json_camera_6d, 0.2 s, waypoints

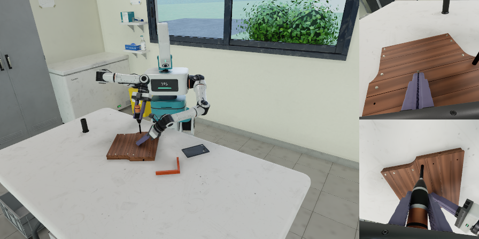R -278 -14 1701, -17 98 -8, 92 13 -37, 36. L -259 148 1618, -74 55 39, 14 -44 89, 2. Base. Camera 875, -4 -90 -44
{"right": {"position": [-0.278, -0.014, 1.701], "rotation": [0.351, 0.136, 0.926, 0.920, 0.132, -0.368], "gripper": 0.036}, "left": {"position": [-0.259, 0.148, 1.618], "rotation": [-0.661, -0.709, -0.244, 0.142, -0.438, 0.888], "gripper": 0.002}, "base": [0.000, 0.000, 0.000]}

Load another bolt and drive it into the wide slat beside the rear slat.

{"right": {"position": [-0.278, -0.011, 1.702], "rotation": [0.357, 0.133, 0.925, 0.918, 0.133, -0.374], "gripper": 0.000}, "left": {"position": [-0.258, 0.151, 1.619], "rotation": [-0.667, -0.705, -0.242, 0.142, -0.439, 0.887], "gripper": 0.000}, "base": [0.000, 0.000, 0.000]}
